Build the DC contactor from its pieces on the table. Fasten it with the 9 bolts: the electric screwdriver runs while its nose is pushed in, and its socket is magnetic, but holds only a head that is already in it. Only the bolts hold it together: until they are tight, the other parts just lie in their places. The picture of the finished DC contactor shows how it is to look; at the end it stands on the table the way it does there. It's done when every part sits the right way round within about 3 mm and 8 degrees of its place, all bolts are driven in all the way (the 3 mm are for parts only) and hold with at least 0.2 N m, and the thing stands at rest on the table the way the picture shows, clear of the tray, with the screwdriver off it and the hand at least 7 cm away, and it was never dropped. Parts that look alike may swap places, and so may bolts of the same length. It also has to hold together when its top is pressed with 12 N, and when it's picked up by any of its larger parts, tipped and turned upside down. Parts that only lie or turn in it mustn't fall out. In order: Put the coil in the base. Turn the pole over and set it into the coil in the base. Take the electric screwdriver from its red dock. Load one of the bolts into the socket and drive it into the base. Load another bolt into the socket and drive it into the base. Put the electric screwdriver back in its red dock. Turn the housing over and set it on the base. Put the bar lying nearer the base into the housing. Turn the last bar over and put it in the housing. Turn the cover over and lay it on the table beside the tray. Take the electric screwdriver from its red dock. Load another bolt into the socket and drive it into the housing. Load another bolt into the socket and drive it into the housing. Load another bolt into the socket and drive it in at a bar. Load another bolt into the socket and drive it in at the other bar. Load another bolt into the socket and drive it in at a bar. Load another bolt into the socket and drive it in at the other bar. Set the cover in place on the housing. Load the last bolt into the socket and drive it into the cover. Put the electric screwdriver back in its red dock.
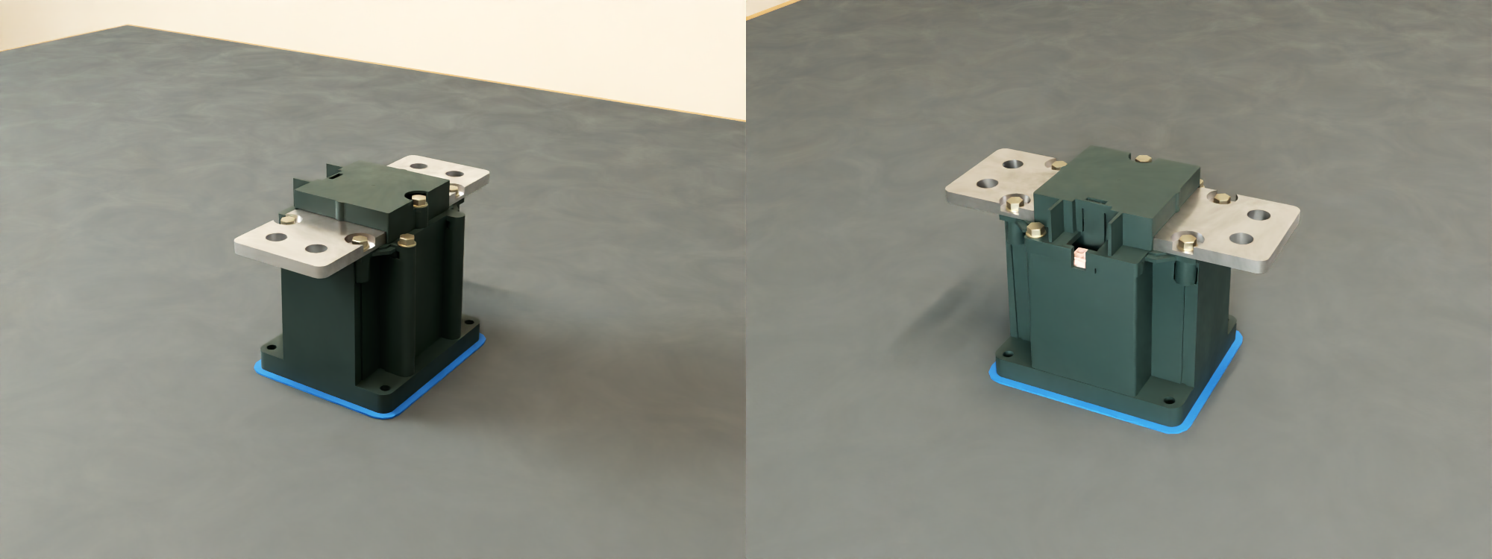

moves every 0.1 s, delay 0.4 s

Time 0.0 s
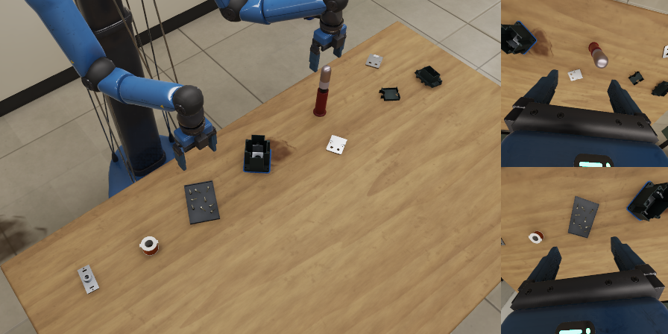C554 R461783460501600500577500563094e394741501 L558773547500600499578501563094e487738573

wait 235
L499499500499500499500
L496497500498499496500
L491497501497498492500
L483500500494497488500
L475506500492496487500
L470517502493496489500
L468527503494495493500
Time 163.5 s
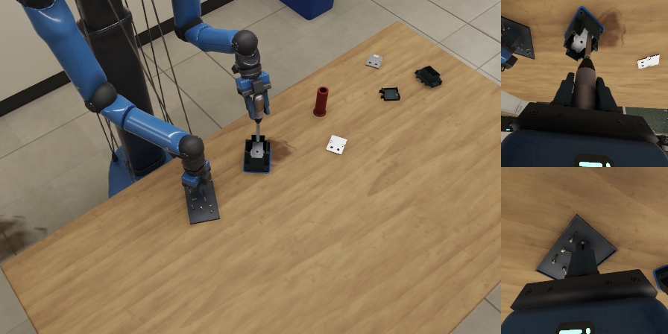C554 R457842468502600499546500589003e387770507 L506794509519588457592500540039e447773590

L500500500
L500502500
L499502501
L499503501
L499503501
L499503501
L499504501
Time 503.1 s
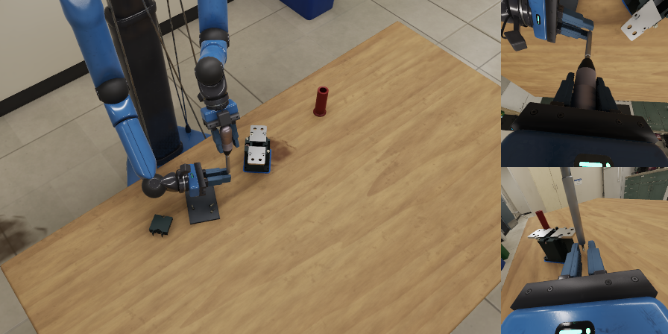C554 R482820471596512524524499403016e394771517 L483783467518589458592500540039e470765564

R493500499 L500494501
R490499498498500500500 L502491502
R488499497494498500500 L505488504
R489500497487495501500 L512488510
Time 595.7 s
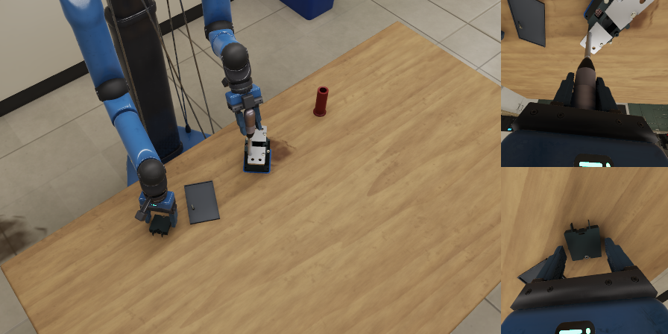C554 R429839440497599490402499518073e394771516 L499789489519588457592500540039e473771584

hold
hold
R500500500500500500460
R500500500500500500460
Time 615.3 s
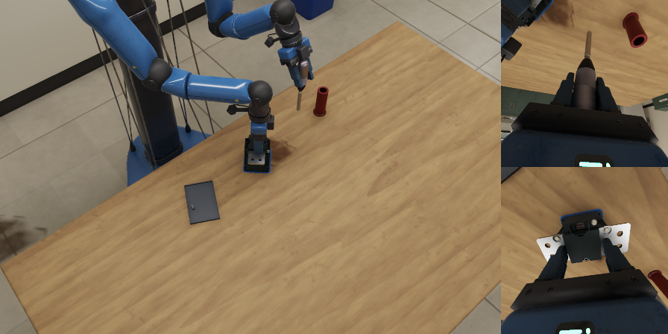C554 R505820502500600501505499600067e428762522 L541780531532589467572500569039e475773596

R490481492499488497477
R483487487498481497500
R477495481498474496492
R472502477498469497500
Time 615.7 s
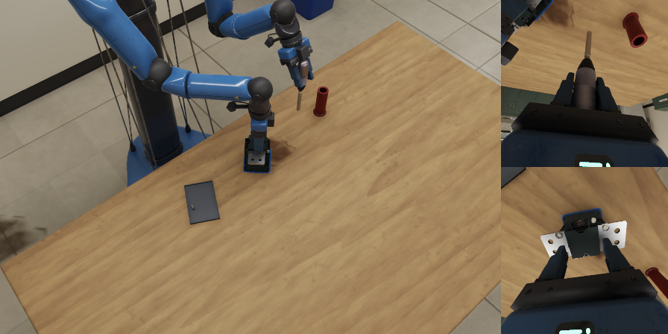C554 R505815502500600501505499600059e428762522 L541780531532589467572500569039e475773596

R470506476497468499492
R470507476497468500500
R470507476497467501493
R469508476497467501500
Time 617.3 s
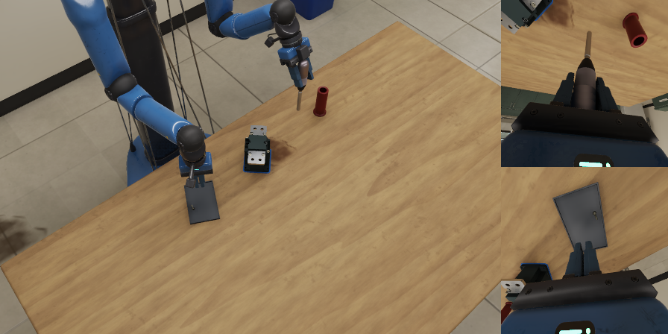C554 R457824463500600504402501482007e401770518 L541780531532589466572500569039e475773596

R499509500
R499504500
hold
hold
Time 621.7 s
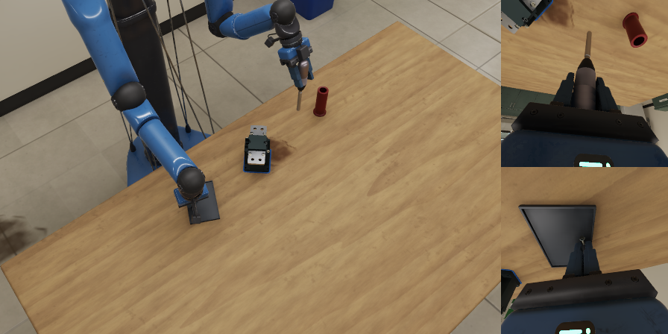C554 R451840457488595528408500460007e410764502 L541780531532589467572500569039e475773596

R503502497493500497500
R503501496493500497500
R502502496493500497500
R502502496493500497500
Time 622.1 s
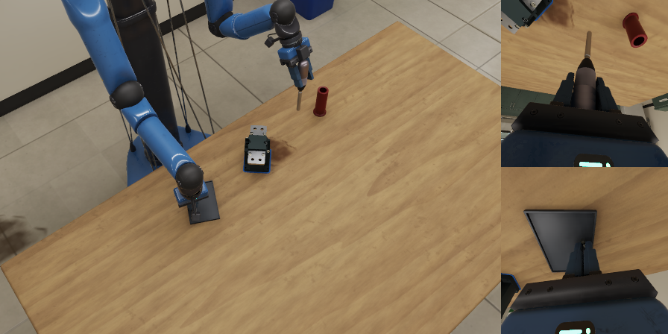C554 R452841456491598519408500460007e408766505 L541780531532589467572500569039e475773596

R502501497493500497500
R502500498494500498500
R501500499497500499500
hold
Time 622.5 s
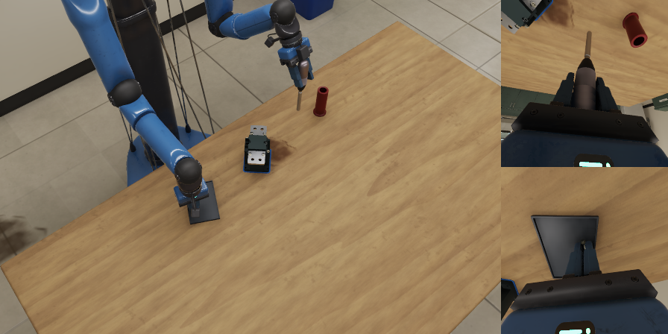C554 R453842454496600508408500460007e405767509 L541780531532589467572500569039e475773596

hold
R500500499500500499493
hold
hold
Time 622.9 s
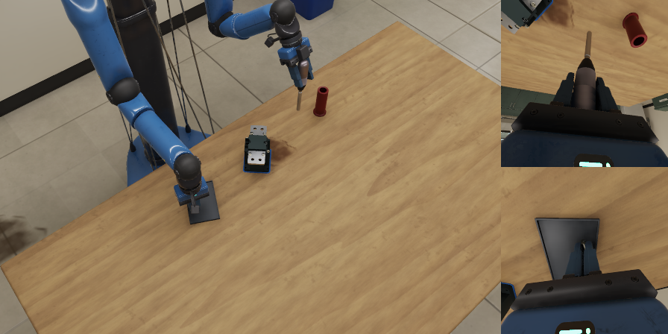C554 R454842453498600502408499460007e403769512 L541780531532589467572500569039e475773596

hold
hold
hold
hold
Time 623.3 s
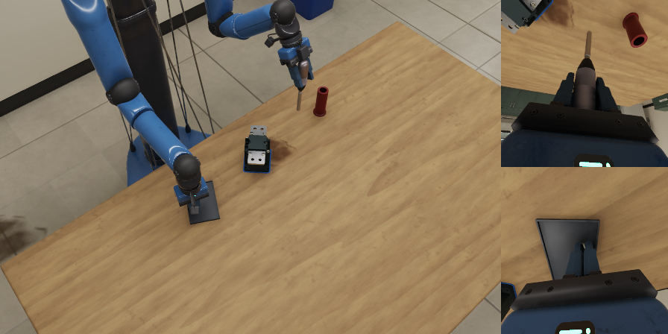C554 R454842453499600502408500460007e403769512 L541780531532589467572500569039e475773596

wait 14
L499498500
R500498501 L497497497
R500495501 L493494493499501499500
R500489500 L487491485498503498500
R500482500 L480489478497505498500
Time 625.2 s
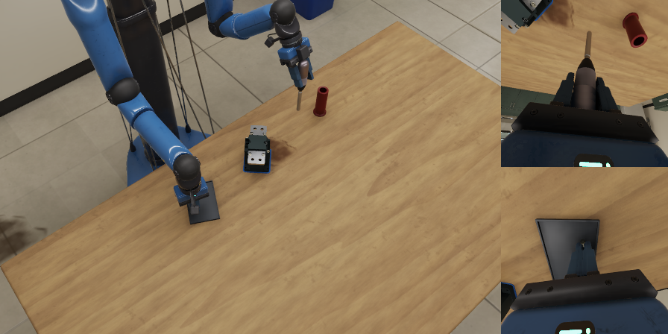C554 R454842453499600502408500460003e403769512 L541780531532589467572500569039e475773596

R500479501501505499500 L474489472497507498500
R501480502502511497500 L470491467497508498500
R503486503504518495500 L468492465497508499500
R505493504506525494500 L468492465498508500500
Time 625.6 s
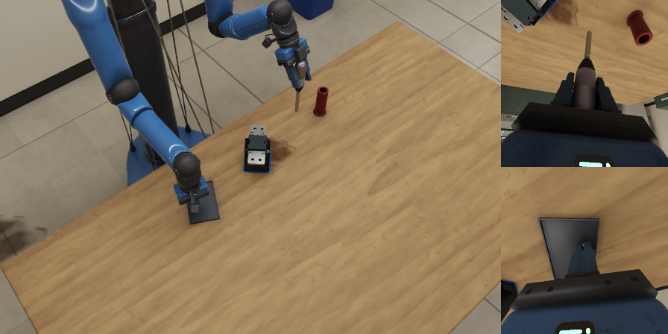C554 R454840453499600502408500460003e403769513 L538778527533588465574500567039e475773595

R506497504508529493500 L467493466498507500500
R507498504509531493500 L466494466499506500500
R506498504510531493500 L467495466499506501500
R506498504511530494500 L468496465499506501500
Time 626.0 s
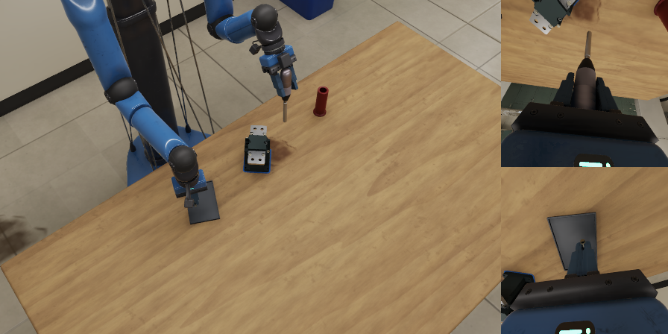C554 R455831454504600504403505476003e402769513 L526774513531585458581500559039e475772592

R506498505512530495500 L469497466500506501500
R506499505513530495500 L469497466500505501500
R506499504514529496500 L469498466501504501500
R506498505515528497500 L469499468502504501500
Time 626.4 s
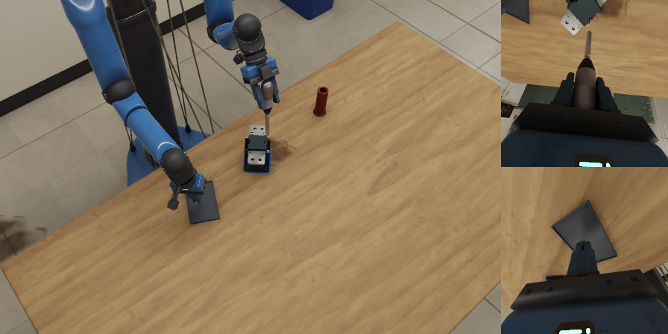C554 R457830455519597513404515524003e400770513 L511772497526584453586501551039e475771584

R506497504516528497500 L469502470503503501500
R506497504518528497500 L470504472503502501500
R506497504519528498500 L476506478503502500500
R505498505519527499500 L484509486503502500500
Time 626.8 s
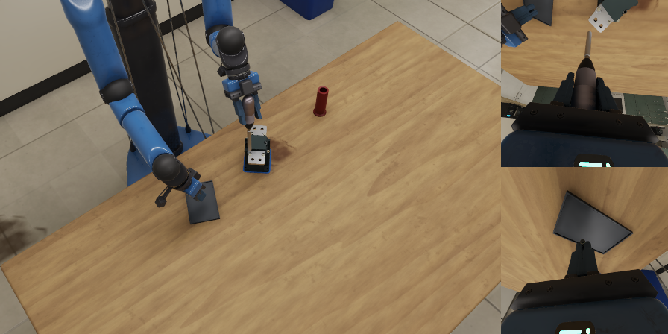C554 R460830457533592520426512567003e398770513 L497771482522585452590502544039e474768573

R505497505520526499500 L493510493
R506497504521525499500 L499508499
R506497504521524500500 L501505501
R506498503522524501500 L501503501
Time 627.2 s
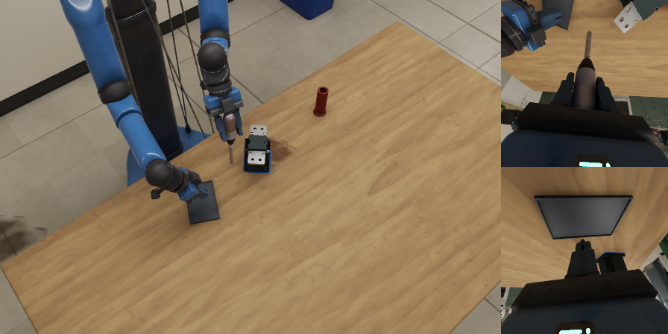C554 R463829459547584526462492592003e397770513 L484774469520588456591500541039e470764563

R505498503523523501500 L500501500
R505497503524523500500
R505497504525522501500
R506497504525521501500
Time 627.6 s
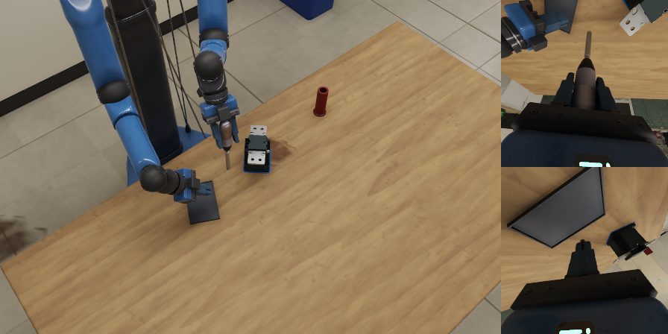C554 R465828461559575531499462593003e396770513 L483778467519588457592500540039e470764563

R506496503526520501500
R505497504527519502500
R505497503527519502500
R505497503527518502500
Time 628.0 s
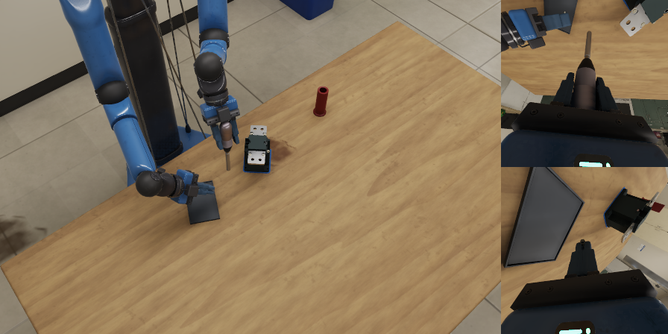C554 R467827462570563534529432567003e395770513 L483778467519588457592500540039e470764563

R504497503528517502500
R504496503529516502500
R504496503529515502500
R505497502529514502500
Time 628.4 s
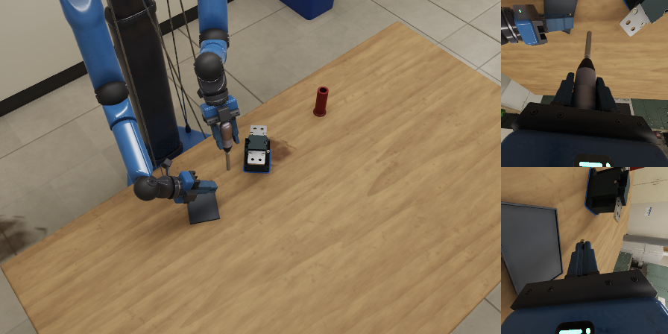C554 R470826463579551535546414522003e394770513 L483778467519588457592500540039e470764563

R505497501530514502500
R505497502530513503500
R504497503530512503500
R504498503531512502500
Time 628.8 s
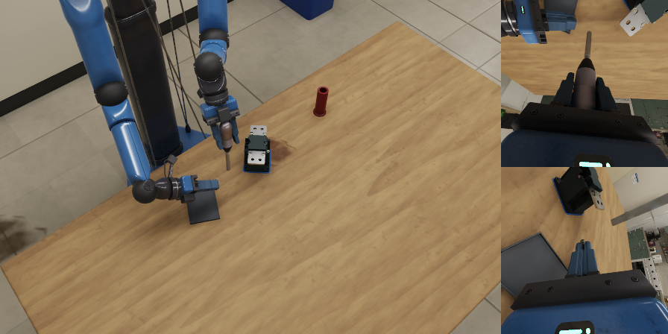C554 R472825465586538534548417472003e394770512 L483778467519588457592500540039e470764563

R504498503531511501500
R504497503530509501500
R505496504527508501500
R507495505523507501500
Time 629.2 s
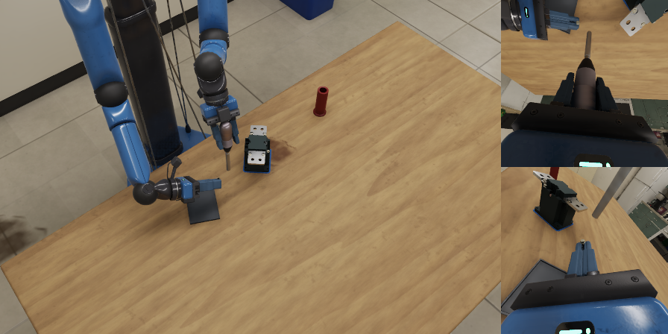C554 R474824465592526531540443429003e394770512 L483778467519588457592500540039e470764563

R509495508516504501500
R511494509509502501500
R509495507
R506497505
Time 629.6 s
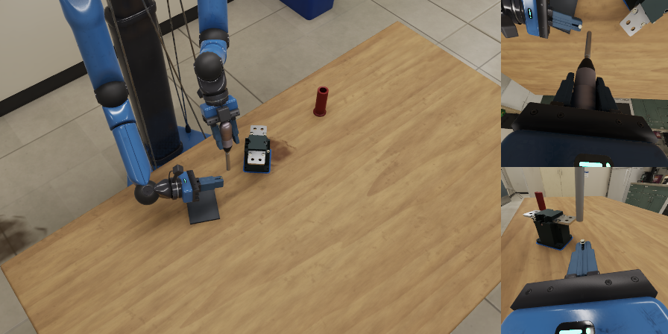C554 R476823467595515526528482406003e394770513 L483778467519588457592500540039e470764563

hold
hold
hold
hold
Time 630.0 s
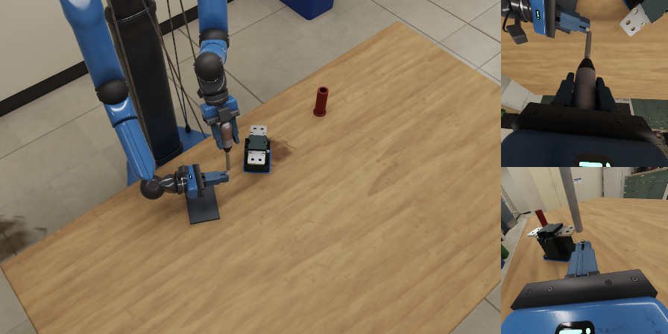C554 R481821470596512524524499403003e394771516 L483778467519588457592500540039e470764563

hold
hold
hold
hold
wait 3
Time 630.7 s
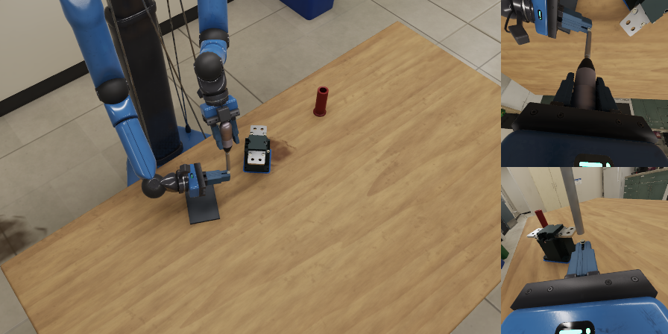C554 R481820470596512524524499403003e394771516 L483778467519588457592500540039e470764563

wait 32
L499501501
L499503501
L500504501
R500499501 L500504501
L500503501
L499501501
L499500501
L500500501
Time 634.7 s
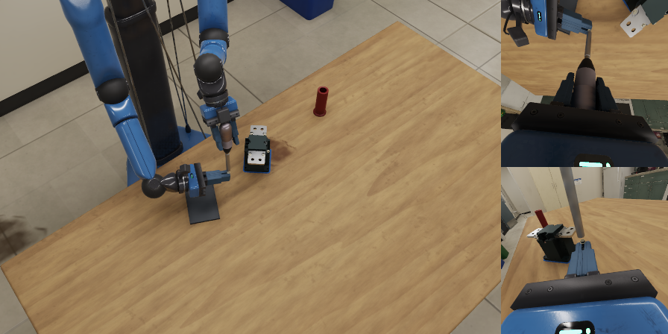C554 R481820470596512524524499403003e394771516 L483780467519588457592500540039e470765563

L500500500
L500501500
hold
hold
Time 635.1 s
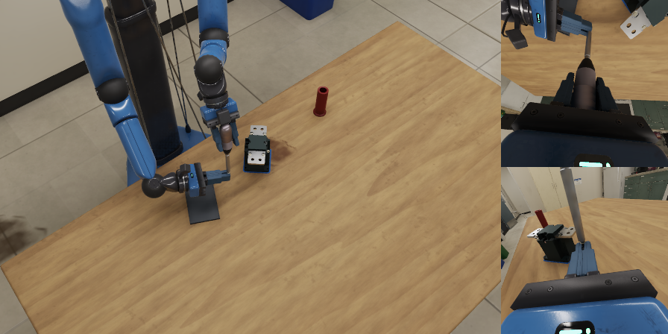C554 R481820470596512524524499403003e394771517 L483781468519588457592500540039e470765564

hold
hold
R500499500501500499500
hold
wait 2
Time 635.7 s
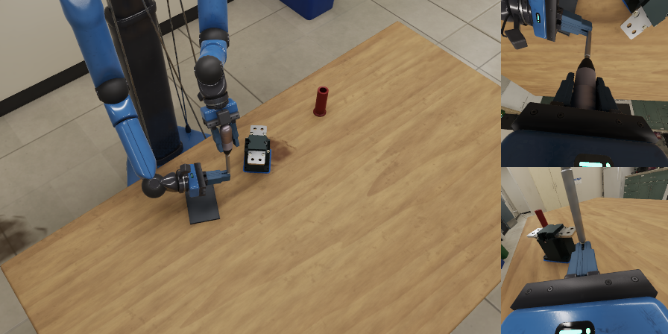C554 R481820471596512524524499403003e394771517 L483782467519588457592500540039e470765564

hold
L499500501
L499501501
hold
R500498500 L500503501
L500504501
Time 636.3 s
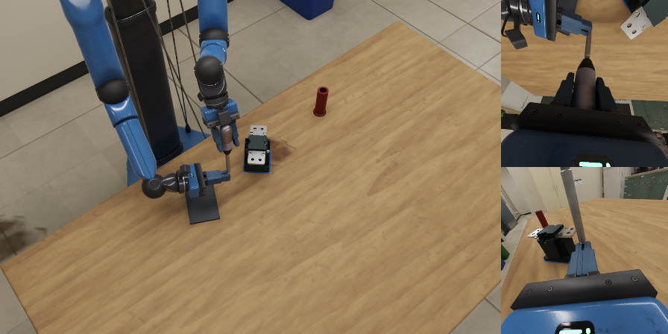C554 R481820471596511524524500403003e394771516 L483782467519588457592500540039e470765564

L500504501
L500505501
hold
L500504500
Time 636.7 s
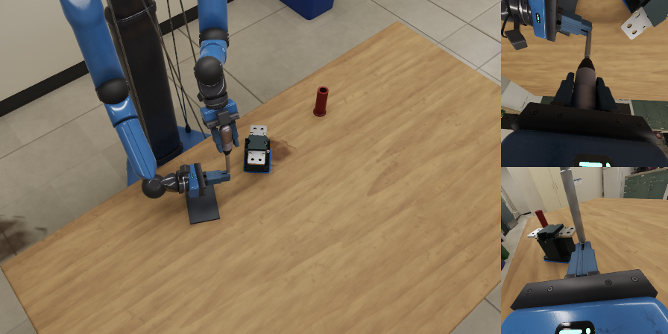C554 R481821471596512524524500403003e394771516 L482782468519588457592500540039e470765565

L500501500
hold
L499500501
L499499501
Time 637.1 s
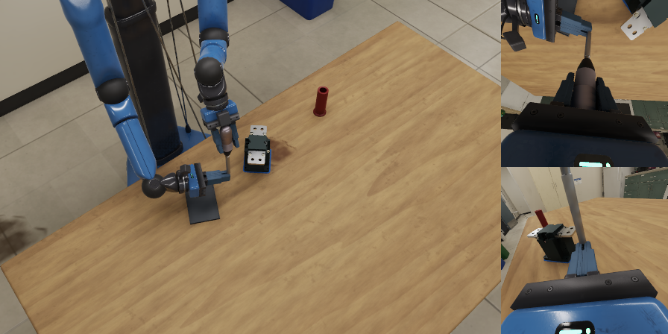C554 R481821471596512524524499403002e394771516 L483783468519588457592500540039e470766565

L500499501
hold
hold
hold
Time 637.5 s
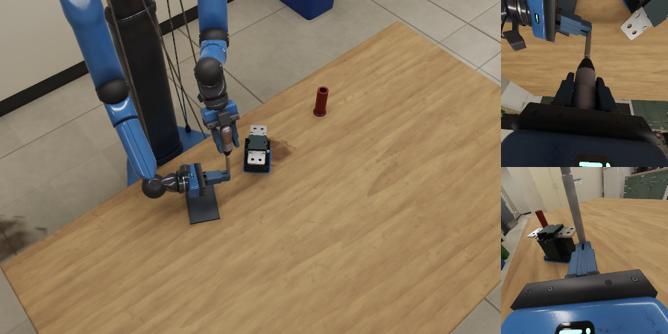C554 R481820470596512524524499403002e394771516 L483783468520588457592499540039e470765565

hold
hold
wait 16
R500499500500500500515
R500499500500500500509
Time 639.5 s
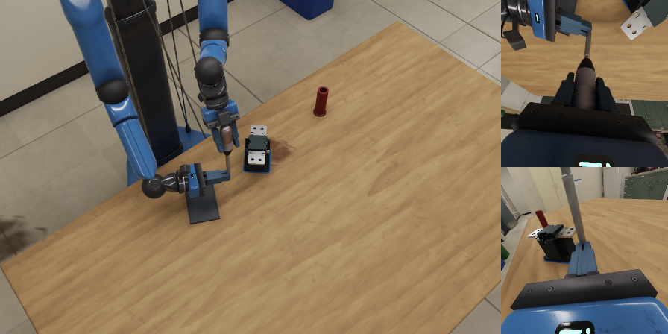C554 R481820470596512524524499403002e394771516 L483783468519588457592500540039e470765565

hold
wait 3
R499499501
R497499500 L500497500
R494499499499500500507 L500493500
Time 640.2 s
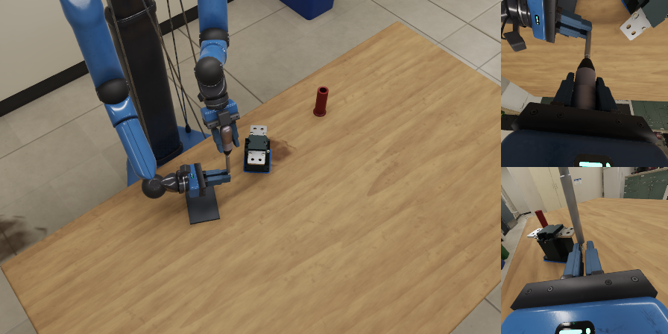C554 R481820470596512524524499403011e394771516 L483783468519588457592499540039e470765565

R489498498498500500500 L502487502
R485498497495499501516 L505482505499500500500
R483497496488496502500 L512480512497500500500
R482496496482494503525 L520482521496501499500
R482495496476493505500 L527487529497501499500
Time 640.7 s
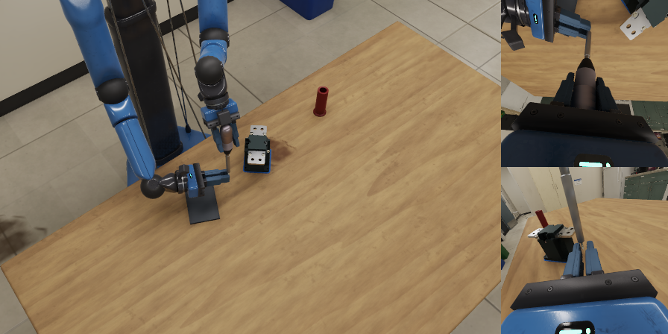C554 R480820470596512524524499403011e394771517 L483782468519588457592500540039e470765564

R483495496472492506509 L531492533
R483495495471491507500 L533497535499500499500
R482496494472490508510 L533501535500500499500
R482497494473489509500 L531505533502499500500
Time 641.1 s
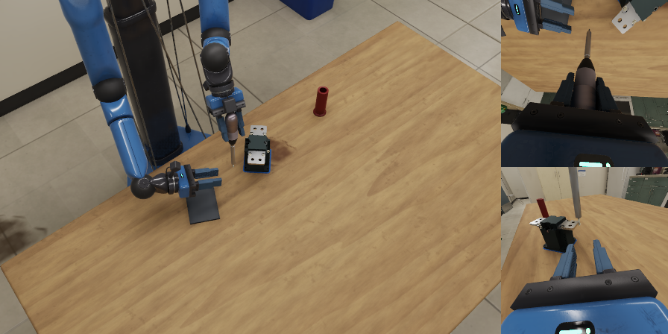C554 R473819468595519526529483406037e391772519 L488774473519587454592501539039e472766567

R482496493473488509510 L528510530504499500500
R481496493473488510500 L520514522504499500500
R480496492474488511510 L512515514503499500500
R480496492475487513500 L505511507
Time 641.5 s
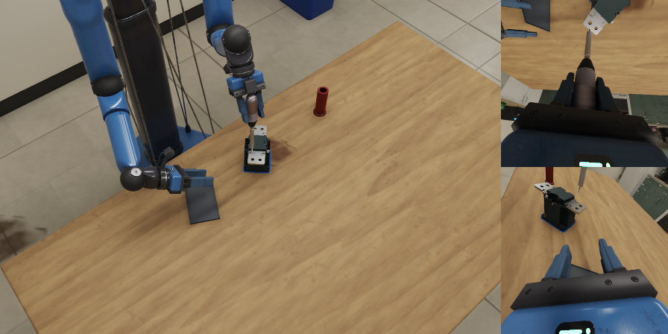C554 R465817466588541526545449426056e389772524 L503773488519586452592501539039e475770578

R480496491476486514503 L500506502
R478495491477485514500 L499502500
R477495490478485515500
R477495490479485517500
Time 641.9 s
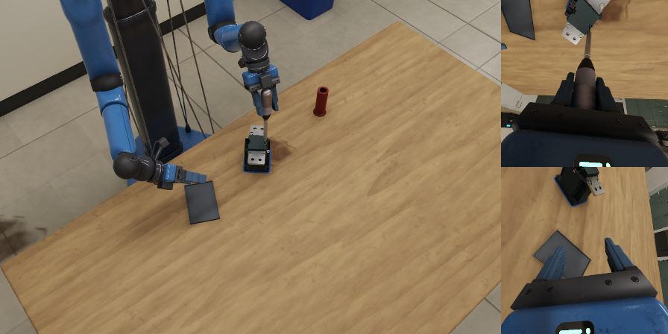C554 R456815462575563519565434462076e388773527 L512779498520588457592499540039e476771585

R477494491480484518500
R475492491482484520500
R475491490483485520500
R477491490486486519500
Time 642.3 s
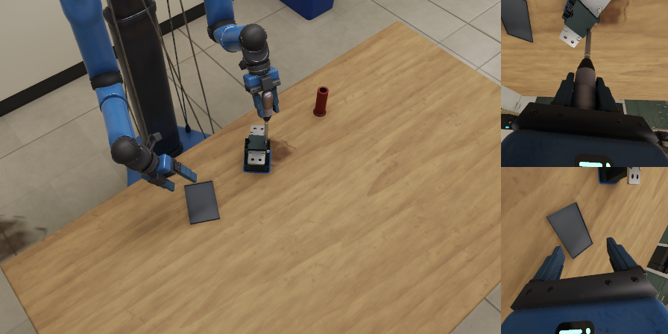C554 R446813458556583507583444502079e387773529 L512781499520588457592499540039e475772586

R479493492489488518500
R486494494493492513500
R492496497496495507500
R496498498
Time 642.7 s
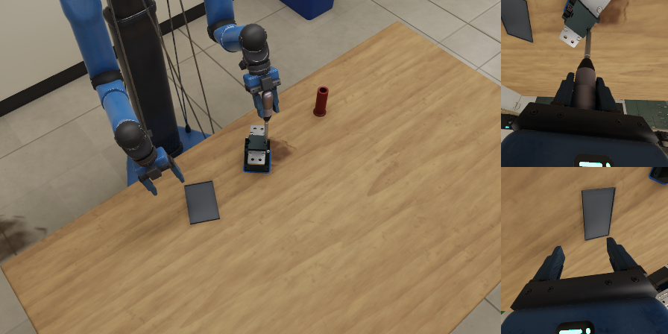C554 R436809453529595491590476535079e387773530 L512781499520588457592499540039e475772586

R498500500500500501500
hold
hold
hold
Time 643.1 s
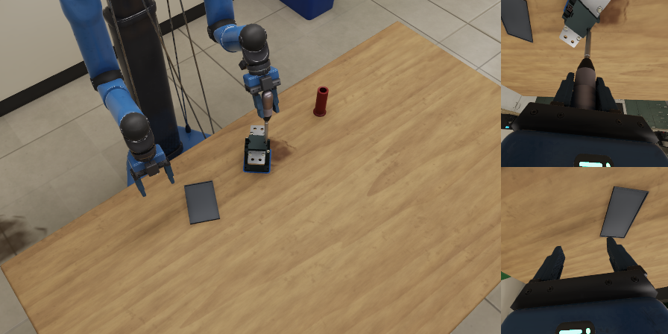C554 R429807451512598482587499549079e387773529 L512781499520588457592499540039e475772586

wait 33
L500499501
L500500501
hold
L499501500
L499501500
